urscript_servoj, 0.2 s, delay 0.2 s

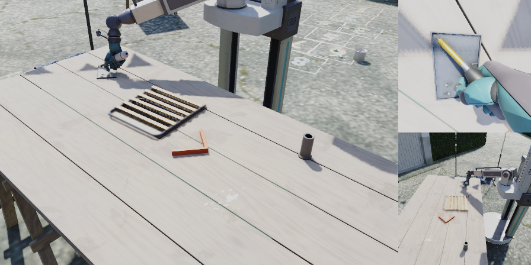R joints 38 71 125 23 -68 122, 597 -305 31, 78 29 -55, -58 2 -82, 0, tips 36 65 102, 19 31 74, 6 29 74, -8 26 69, -21 27 69. Torso joints 691. Base. Camera 1573 1208 853, -61 -56 -56, -68 73 1
servoj([0.6629, 1.2370, 0.125, 0.4002, -1.1847, 2.1357])
rq_move(255)
set_thumb([0.036, 0.065, 0.102])
set_index([0.019, 0.031, 0.074])
set_middle([0.006, 0.029, 0.074])
set_ring([-0.008, 0.026, 0.069])
set_little([-0.021, 0.027, 0.069])
set_torso([0.691])
set_base([0.000, 0.000, 0.0000])

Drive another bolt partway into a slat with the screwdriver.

servoj([0.6661, 1.2381, 0.128, 0.3952, -1.1914, 2.1371])
set_thumb([0.034, 0.068, 0.100])
set_index([0.021, 0.031, 0.063])
set_middle([0.006, 0.029, 0.073])
set_ring([-0.008, 0.029, 0.053])
set_little([-0.017, 0.028, 0.050])
